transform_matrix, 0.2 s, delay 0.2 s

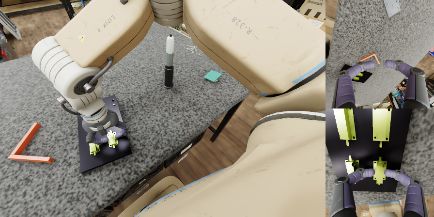R 366 -30 19, 0 0 -100, -24 -97 0, 19, tips 0 -18 130, 0 17 130. L 387 370 301, 34 0 -94, 81 50 30, 20, tips 0 18 130, 0 -18 131. Base. Head -37 52. Camera 99 -43 455, 49 -37 -79, -60 -80 0
right matrix: 0.970 -0.244 0.002 0.366 -0.244 -0.970 0.001 -0.030 0.002 -0.001 -1.000 0.019; gripper: 0.019; thumb: 0.000 -0.018 0.130; index: 0.000 0.017 0.130
left matrix: -0.473 0.811 0.344 0.387 0.863 0.505 -0.003 0.370 -0.176 0.296 -0.939 0.301; gripper: 0.020; thumb: 0.000 0.018 0.130; index: 0.000 -0.018 0.131
base: 0.000 0.000 0.000
head: -0.646 0.907

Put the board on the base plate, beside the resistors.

right matrix: 0.970 -0.244 0.003 0.366 -0.244 -0.970 0.001 -0.030 0.002 -0.001 -1.000 0.042; gripper: 0.020; thumb: 0.000 -0.019 0.130; index: 0.000 0.018 0.131
left matrix: -0.473 0.811 0.345 0.387 0.863 0.505 -0.003 0.370 -0.177 0.296 -0.939 0.301; index: 0.000 -0.019 0.131
